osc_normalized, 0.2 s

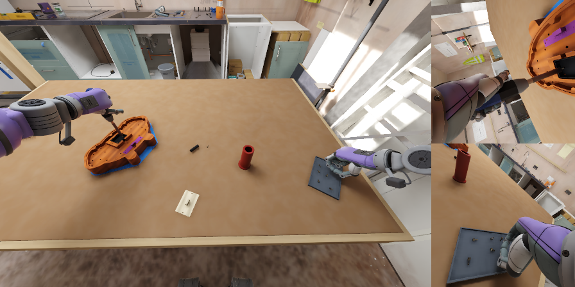R 446 -426 781, 0 0 -100, 90 44 0, 0, tips 18 40 106, 19 51 108, 7 43 71, -10 41 63. L 650 427 942, 76 53 -36, -56 83 4, 0, tips 65 -96 78, 21 -38 82, 4 -35 74, -11 -27 55. Base. Head 0 50. Camera 179 0 1255, 64 0 -77, 0 -100 0

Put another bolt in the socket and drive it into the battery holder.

[0.000, 0.000, 0.000, 0.000, 0.000, 0.000, 1.00, 0.000, 0.000, 0.000, 0.000, 0.000, 0.000, 0.000, 0.000, 0.000, 0.000, 0.000, 0.000, -0.001, 0.001, -0.012, 0.000, 0.000, 0.000, 1.00, 0.000, 0.000, 0.000, 0.000, 0.000, 0.000, 0.000, 0.000, 0.000, 0.000, 0.000, 0.000, 0.000, 0.000, 0.000, 0.000, 0.000]
